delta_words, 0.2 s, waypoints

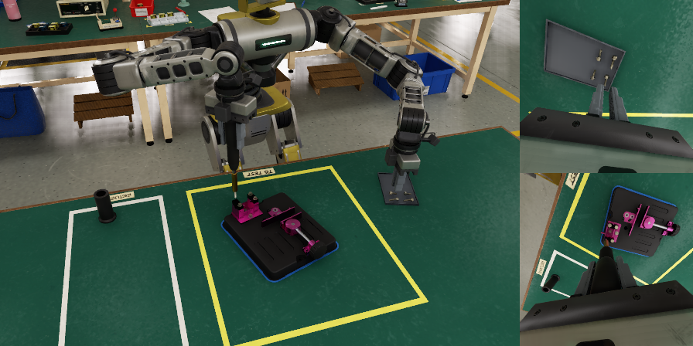R -67 582 909, 0 100 -1, 88 -1 -47, 34. L 385 777 987, 1 100 1, 6 1 -100, 12. Base. Camera 841, 0 60 80, 100 0 0

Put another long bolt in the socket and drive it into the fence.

R down 6 away 1 close 10 L right 0 B500500500
